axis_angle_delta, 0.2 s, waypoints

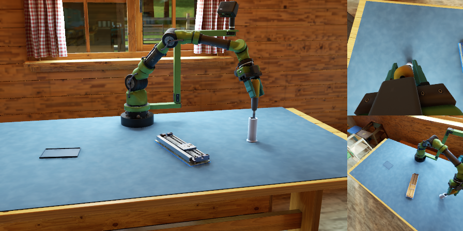R 383 475 217, 47 20 -86, 36 -93 -2, 39. Camera 1844 -194 570, -94 20 -28, 20 98 0

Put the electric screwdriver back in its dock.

position: 0.0 0.0 -2.5; rotation: -0.88 0.19 -0.45 0.1; gripper: 2.9
